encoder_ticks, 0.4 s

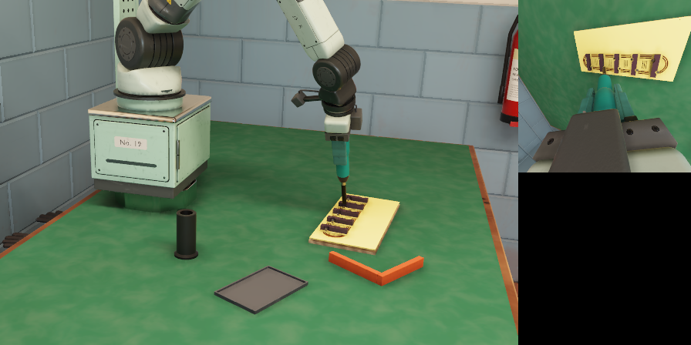R joints 34 43 28 114 15 30 -25, 446 -24 170, 6 44 -90, 1 -90 -44, 34. Camera 577 -1386 552, -21 93 -31, 97 24 4
2435,2534,2370,3340,2219,2392,1762,34

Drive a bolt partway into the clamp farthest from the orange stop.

2143,2474,2218,3272,2124,2430,1997,0
